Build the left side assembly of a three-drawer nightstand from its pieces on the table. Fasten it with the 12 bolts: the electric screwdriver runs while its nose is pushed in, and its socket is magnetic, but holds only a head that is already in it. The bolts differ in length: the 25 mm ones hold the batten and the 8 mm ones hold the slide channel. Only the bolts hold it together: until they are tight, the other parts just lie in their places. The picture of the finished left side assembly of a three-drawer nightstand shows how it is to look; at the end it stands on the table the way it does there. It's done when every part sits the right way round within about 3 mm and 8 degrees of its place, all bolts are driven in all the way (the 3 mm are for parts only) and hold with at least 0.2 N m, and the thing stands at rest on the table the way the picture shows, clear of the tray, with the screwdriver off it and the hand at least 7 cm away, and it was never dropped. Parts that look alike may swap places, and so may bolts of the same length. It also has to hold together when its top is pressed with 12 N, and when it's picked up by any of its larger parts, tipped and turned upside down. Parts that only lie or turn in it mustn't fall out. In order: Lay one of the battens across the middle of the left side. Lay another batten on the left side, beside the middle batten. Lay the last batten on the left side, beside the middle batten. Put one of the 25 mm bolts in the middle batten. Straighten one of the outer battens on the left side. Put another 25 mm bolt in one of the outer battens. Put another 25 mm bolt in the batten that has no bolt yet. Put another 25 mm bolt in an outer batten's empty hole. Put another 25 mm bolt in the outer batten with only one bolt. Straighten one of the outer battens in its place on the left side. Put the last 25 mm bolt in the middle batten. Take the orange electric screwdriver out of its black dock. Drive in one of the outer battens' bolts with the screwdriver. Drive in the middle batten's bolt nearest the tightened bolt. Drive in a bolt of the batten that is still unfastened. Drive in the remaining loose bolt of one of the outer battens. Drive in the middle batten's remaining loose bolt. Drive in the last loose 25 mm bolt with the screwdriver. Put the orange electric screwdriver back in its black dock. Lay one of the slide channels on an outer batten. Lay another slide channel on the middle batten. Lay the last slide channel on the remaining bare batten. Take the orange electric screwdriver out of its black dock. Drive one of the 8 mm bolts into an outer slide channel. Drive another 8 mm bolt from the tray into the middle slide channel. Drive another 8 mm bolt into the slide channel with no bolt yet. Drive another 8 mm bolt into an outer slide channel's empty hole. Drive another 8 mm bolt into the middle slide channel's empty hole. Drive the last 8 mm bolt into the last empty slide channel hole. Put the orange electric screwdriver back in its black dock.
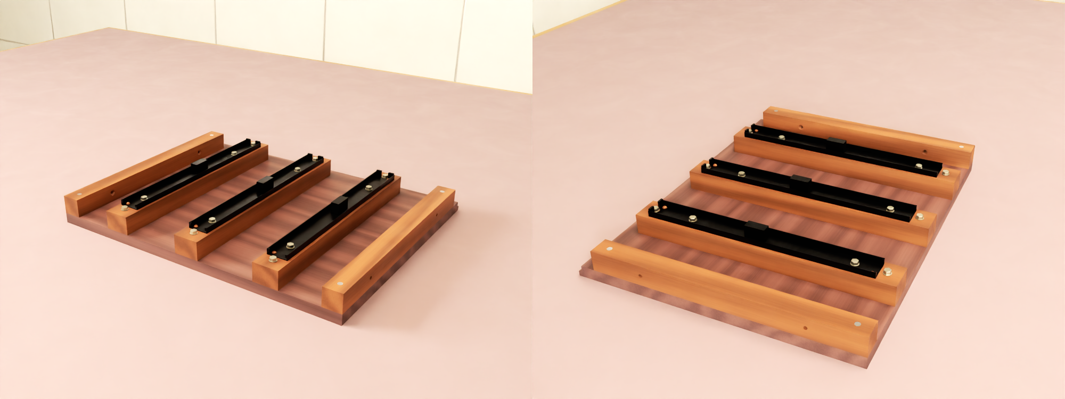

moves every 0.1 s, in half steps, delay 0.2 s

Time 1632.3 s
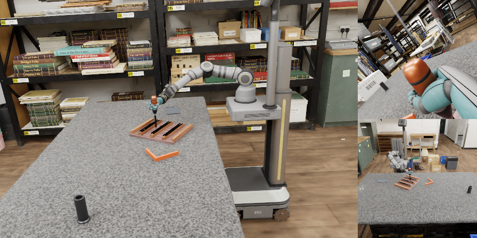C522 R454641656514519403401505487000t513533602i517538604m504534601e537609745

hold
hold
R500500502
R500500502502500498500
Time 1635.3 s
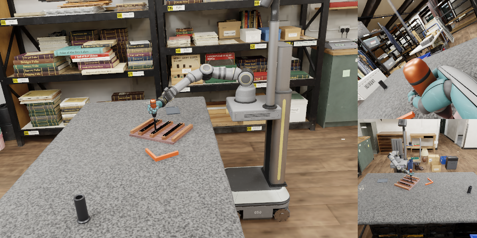C522 R452645653514519403401506487000t513533602i517538604m504534601e535612741

R498504502
R498504500500500502500
hold
R500498502500500500500
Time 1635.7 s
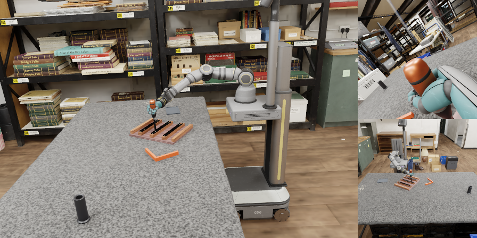C522 R452646653514519403401507487000t513533602i517538604m504534601e535613740

R502498502500500500500
hold
hold
hold
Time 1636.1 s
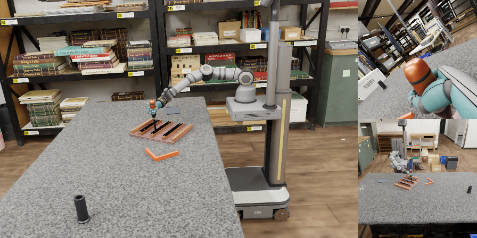C522 R452646653514520403401506487000t513533602i517538604m504534601e535613740

hold
hold
R500498500
R502498498
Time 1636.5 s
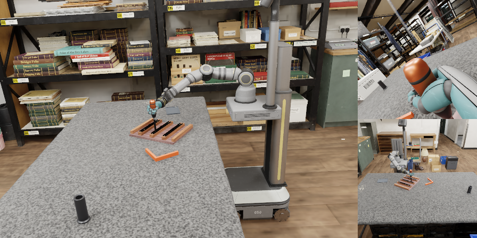C522 R452646653514520403401506487000t513533602i517538604m504534601e535613740

R506500497
R510500499
R512498501
R510498501
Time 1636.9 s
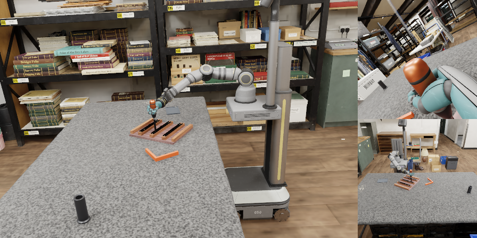C522 R452646653514520403401506487000t513533602i517538604m504534601e535613740

R508498501
R508498501
hold
R500498502
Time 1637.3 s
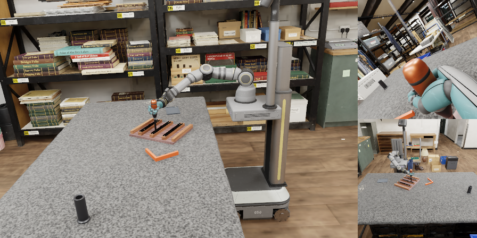C522 R453646653514520403401506487000t513533602i517538604m504534601e536613742

R496498502
R492498503
R492498501
hold
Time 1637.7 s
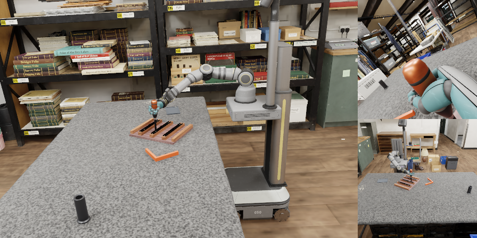C522 R454646653514519403401506487000t513533602i517538604m504534601e536613743

hold
hold
hold
hold
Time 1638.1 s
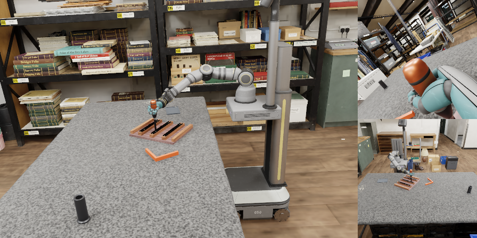C522 R453646653514519403401506487000t513533602i517538604m504534601e535613741

hold
hold
R500502502
R500504502
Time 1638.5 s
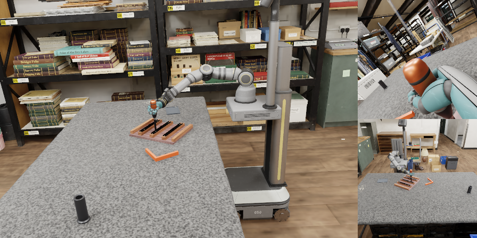C522 R453646653514519403401506487000t513533602i517538604m504534601e535613741

R500506502
R500508504
hold
R500506504
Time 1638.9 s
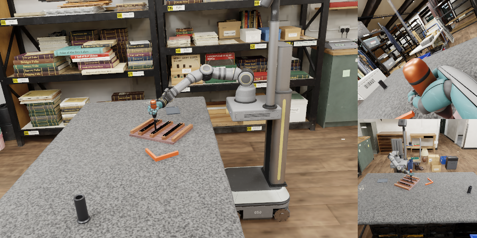C522 R453646653514520403401506487000t513533602i517538604m504534601e535613741

hold
R500506502
hold
hold
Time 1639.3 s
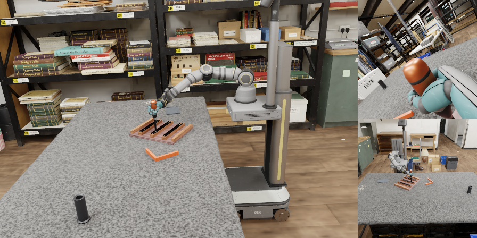C522 R453646653514520403401506487000t513533602i517538604m504534601e535613741

R500508500
hold
hold
hold
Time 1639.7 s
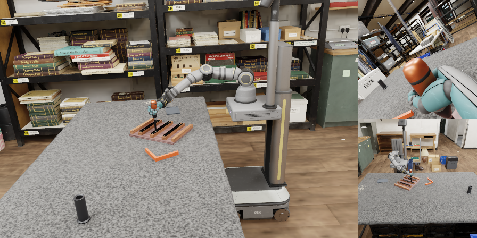C522 R453647653514520403401506487000t513533602i517538604m504534601e535613742

hold
Ri498479487
R500506502
R500508502
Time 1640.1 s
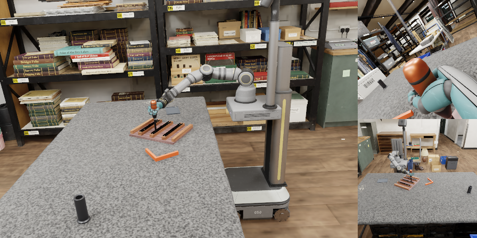C522 R453647653514520403401506487000t513533602i517538604m504534601e535613741

hold
hold
hold
hold
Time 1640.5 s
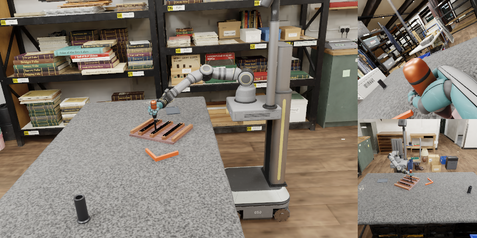C522 R453647654514520403401506487000t513533602i517539604m504534601e535613742

hold
R500508500
hold
hold
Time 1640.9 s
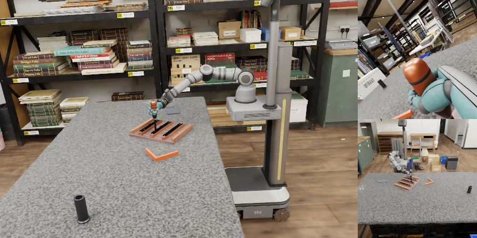C522 R453647654514520403401506487000t513533602i517539604m504534601e535613742

hold
hold
R500508500
hold
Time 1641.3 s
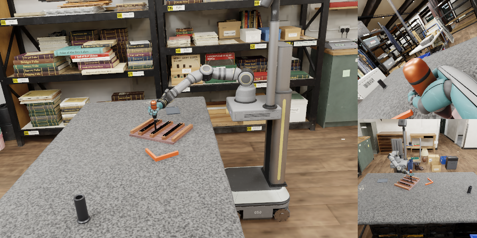C522 R453647653514520403401506487000t513533602i517539604m504534601e535614742

hold
hold
hold
hold
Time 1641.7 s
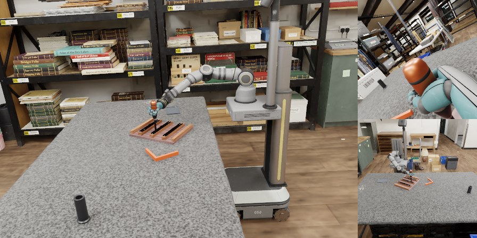C522 R453648653514520403401506487000t513533602i517539604m504534601e535614742

hold
hold
hold
hold
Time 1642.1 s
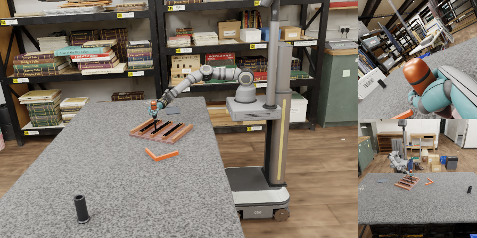C522 R453648653514520403401506487000t513533602i517539604m504534601e535614741

Re499520510
hold
Rt505519492
hold
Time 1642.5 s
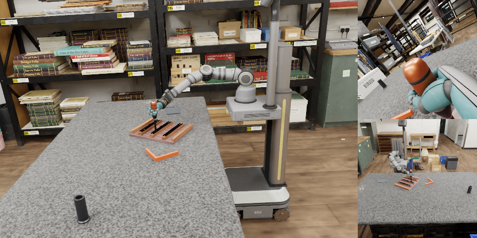C522 R453648653514520403401506487000t513533602i517539604m504534601e535614742

hold
hold
hold
hold
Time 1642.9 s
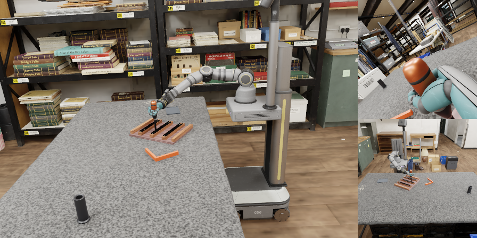C522 R453648653514520403401506487000t513533602i517539604m504534601e535616743

hold
hold
hold
hold
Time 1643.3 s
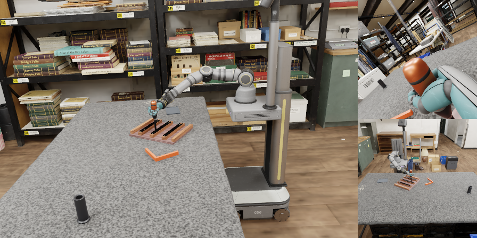C522 R453648653514520403401506487000t513533602i517539604m504534601e535616743

hold
hold
hold
hold
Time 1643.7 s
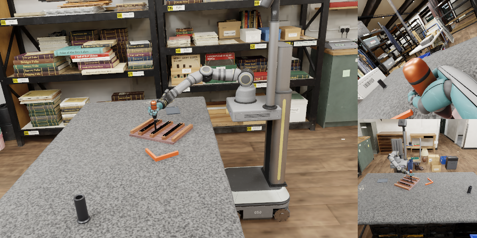C522 R453648653514520403401506487000t513533602i517539604m504534601e535616743

hold
hold
hold
hold
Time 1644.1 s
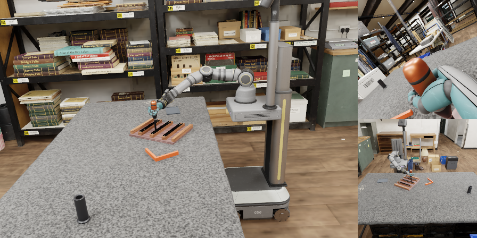C522 R453648653514520403401506487000t513533602i517539604m504534601e535616743

hold
hold
hold
hold
